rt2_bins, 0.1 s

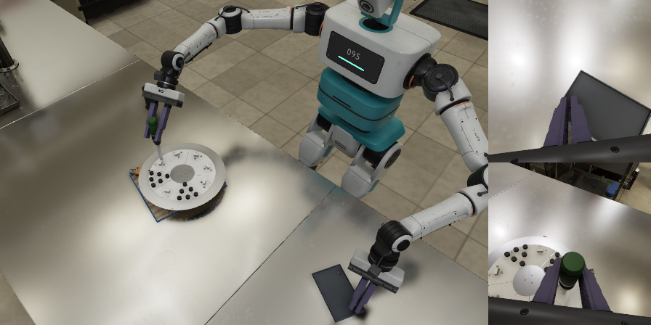R 718 -318 184, 63 33 -70, 46 -89 0, 30. L 559 466 19, 38 13 -91, 33 -94 0, 6. Base. Camera 1028 515 1025, -43 -49 -76, -77 64 1

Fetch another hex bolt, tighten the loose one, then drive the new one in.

0 128 128 128 128 128 128 254 128 128 128 128 128 128 255 128 128 128
